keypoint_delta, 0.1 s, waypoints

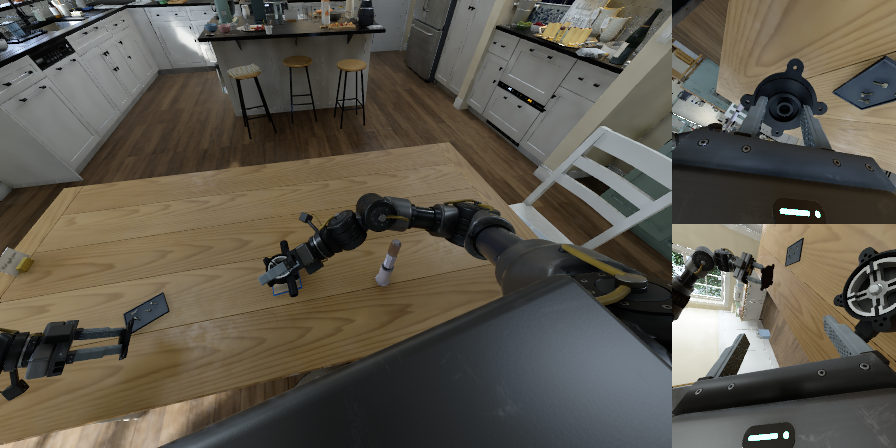R -149 510 251, -84 44 -32, 18 78 60, 104. L -539 607 120, 70 66 26, -58 32 75, 46. Base. Camera 1486, 0 78 62, 100 0 0

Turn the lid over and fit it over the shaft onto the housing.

R474513481498481500486487496 L553506514546446508522450516 B500500499
